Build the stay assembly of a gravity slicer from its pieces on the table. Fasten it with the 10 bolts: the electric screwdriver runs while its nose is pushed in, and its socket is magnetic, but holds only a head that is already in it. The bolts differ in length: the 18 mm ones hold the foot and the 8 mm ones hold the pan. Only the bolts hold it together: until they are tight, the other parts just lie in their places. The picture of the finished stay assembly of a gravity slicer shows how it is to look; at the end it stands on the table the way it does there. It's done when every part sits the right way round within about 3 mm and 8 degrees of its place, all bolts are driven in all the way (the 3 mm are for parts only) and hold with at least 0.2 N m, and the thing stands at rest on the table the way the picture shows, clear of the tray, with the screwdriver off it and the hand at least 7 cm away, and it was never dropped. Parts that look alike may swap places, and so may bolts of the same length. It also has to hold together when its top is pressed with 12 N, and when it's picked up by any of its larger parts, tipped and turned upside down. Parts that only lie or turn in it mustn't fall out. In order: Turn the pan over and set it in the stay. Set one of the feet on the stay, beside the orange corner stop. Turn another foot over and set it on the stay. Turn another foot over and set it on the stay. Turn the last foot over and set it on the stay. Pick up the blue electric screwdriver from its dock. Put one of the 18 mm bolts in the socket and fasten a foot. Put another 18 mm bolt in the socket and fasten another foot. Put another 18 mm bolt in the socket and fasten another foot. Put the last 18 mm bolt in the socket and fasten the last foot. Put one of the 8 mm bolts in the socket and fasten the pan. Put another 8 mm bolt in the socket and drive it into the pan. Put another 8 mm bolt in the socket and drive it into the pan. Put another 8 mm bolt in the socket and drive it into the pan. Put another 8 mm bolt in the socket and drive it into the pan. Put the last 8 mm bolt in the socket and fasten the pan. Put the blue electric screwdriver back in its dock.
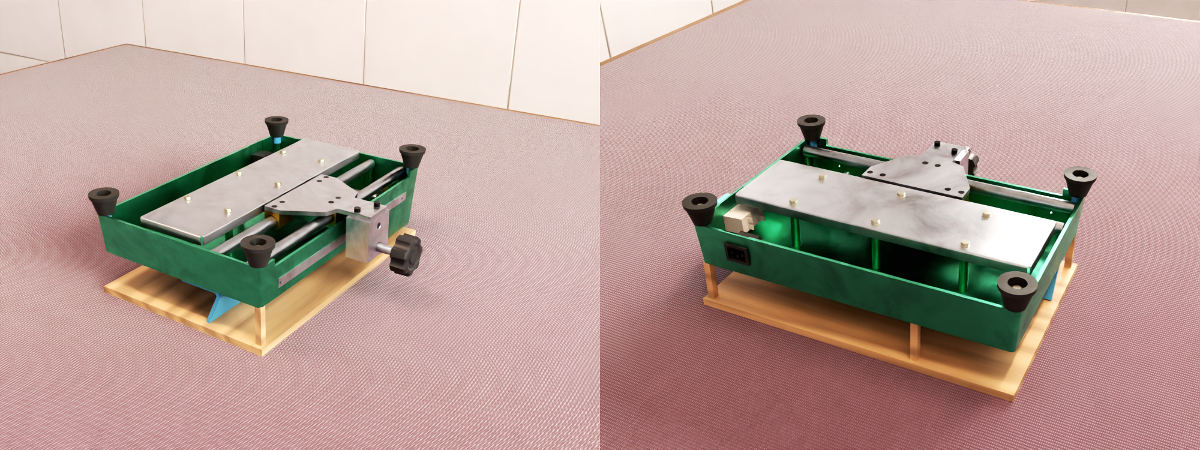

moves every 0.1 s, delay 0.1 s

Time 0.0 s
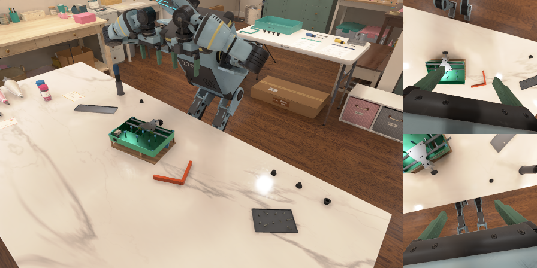C537 R437633580500600499424500565110e380613618 L484617512500600500576500435110e552598500

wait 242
B503498500
B514493500
B528487500
B538482500
B539481500
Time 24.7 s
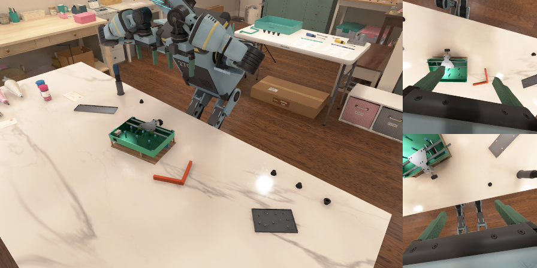C537 R429633577500600499424500565110e374613616 L477617508500600500576500435110e546598498

B531485500
B517491500
hold
hold
hold
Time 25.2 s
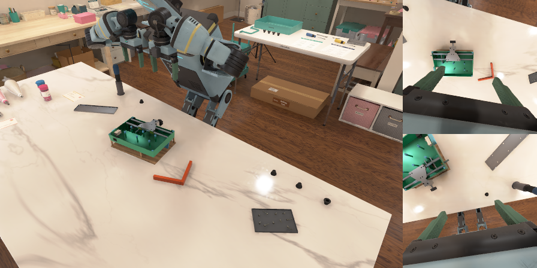C537 R417633571500600499424501565110e360613610 L464617503500600500576500435110e531598492

hold
hold
hold
hold
hold
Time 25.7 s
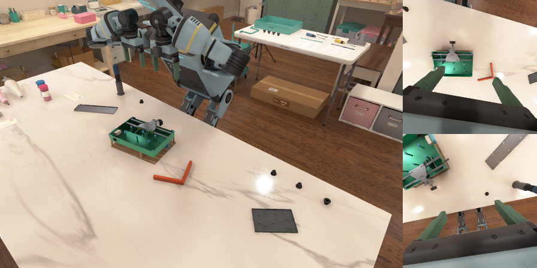C537 R417633572500600499424500565110e361613610 L465617503500600500576500435110e532598492

hold
hold
hold
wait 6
R496502501500501500500
R491505502500503500495e493497512
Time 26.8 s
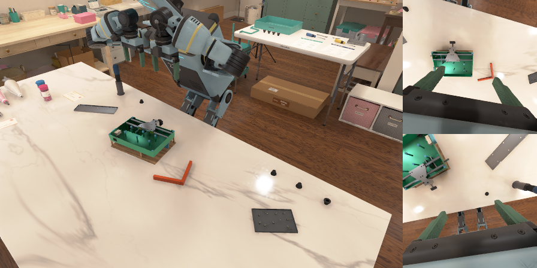C537 R417633572500600499424500565110e361613610 L465617503500600500576500435110e532598492

R482511502500506500500e488493524
R474516502500508500490e485492532
R466521504500510500500e484492541 Le499502500
R460524505500513500494e485491546
R457526506500514500500e488493545
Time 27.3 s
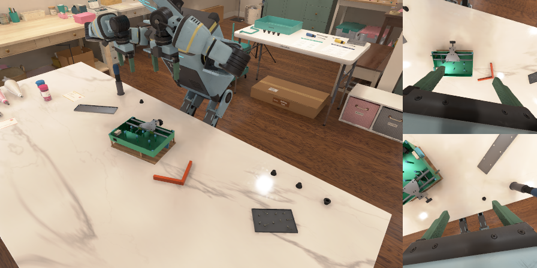C537 R404642573500600500435500576093e354610624 L465618503500600501576500435110e532597492

R457525506499513500494
R458528507500513500500e491512533
R459530507500514500496
R461528506500514501500
R462528505500513501500
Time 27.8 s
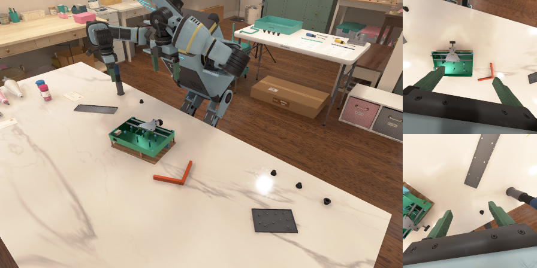C537 R380657577500600500457500590083e349613645 L465617503500600500576500435110e532598492

R463527503500513500500
R463526502500514500500
R461527503500514501500
R459528504499514501503
R459528506499513500500e500508513
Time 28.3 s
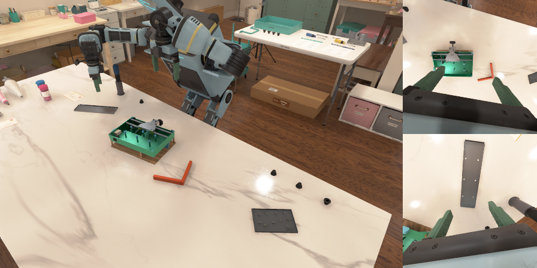C537 R359672579500600500481500598083e348621654 L465617503500600500576500435110e532598492

R460528507500513500496
R460526505500514501500
R461525504500513501500
R467524503500511500500
R475523502500509500500
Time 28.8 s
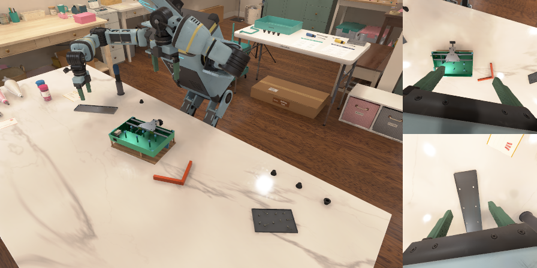C537 R337687582500600500507500600082e348627658 L465617503500600500576500435110e532598492

R487518500500506501500
R496513499
R500507499
R500502500
hold
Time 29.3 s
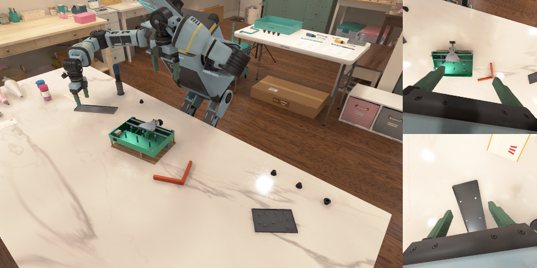C537 R332694582499600500514500599082e348630657 L465617503500600500576500435110e532598492

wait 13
R500501500
R500504500
R501507499
R503511499499500500500
R503514499499499500500
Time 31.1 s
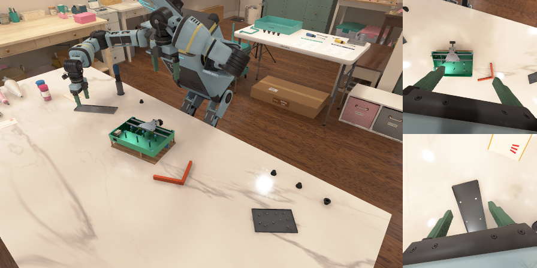C537 R333696582499600500514500599082e348631657 L465617503500600500576500435110e532598492

R502515500
R501513499
R501513499
R500511499
R500509500
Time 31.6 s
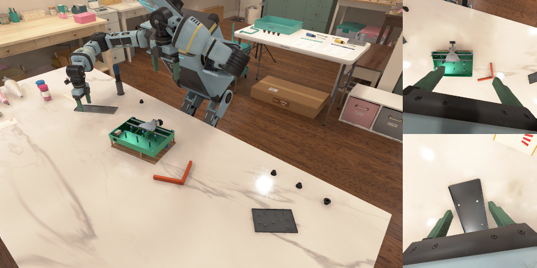C537 R334704581499600499513501599082e348634656 L465617503500600500576500435110e532598492

R500507501
R500504501
R500502500
hold
R500500500500500500468
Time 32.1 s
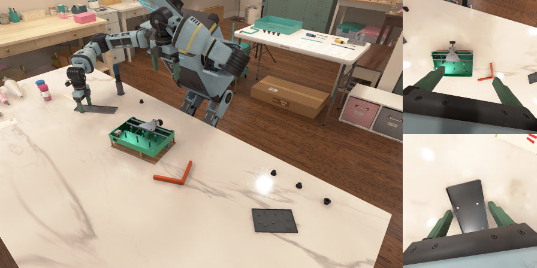C537 R334707581499600499513501599082e348635656 L465617503500600500576500435110e532598492

R500500500
hold
hold
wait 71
L497501500500501501500
L494502499500503503500
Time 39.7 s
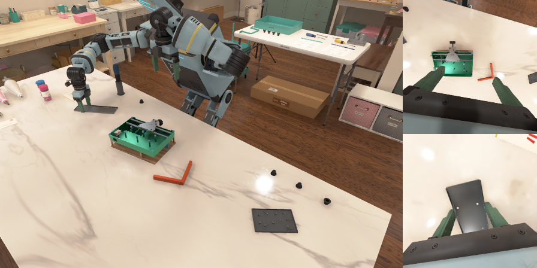C537 R334707581499600499513501599067e348635656 L465617503500600500576500435110e532598492

L490503498499504505500e501500500
L486503497499506507500
L483503497499508509500e501501500
L479504496498510510500
L476504495496511512500e501501499
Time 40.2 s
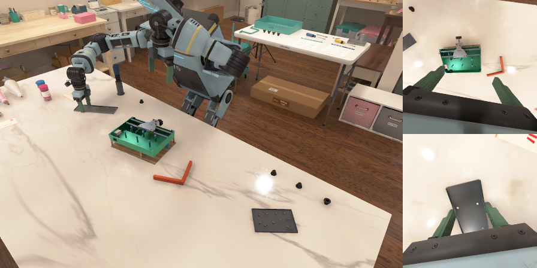C537 R334707581499600499513501599067e348635656 L457619502488599500567508426110e532599492

L472504494495513514500
L470502492493514515500e503502500
L468501491492516516500e503502500
R500500500 L467497491489517517500e503503499
L466495491487518518500e503503499
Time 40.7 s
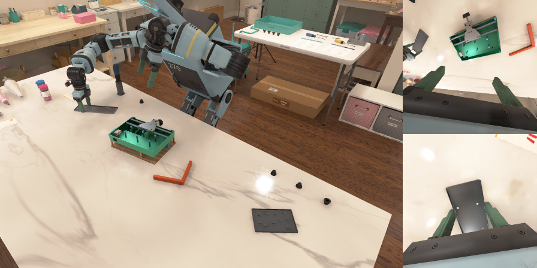C537 R333707581499600499513501599067e348635656 L441620498461592495541513410110e533600491

L465493491485520519500e503504499
L465489491482521519500e503505499
L466487492479521520500e503505499
L468484494477521520500e503505499
L471481497475521520500e503504499
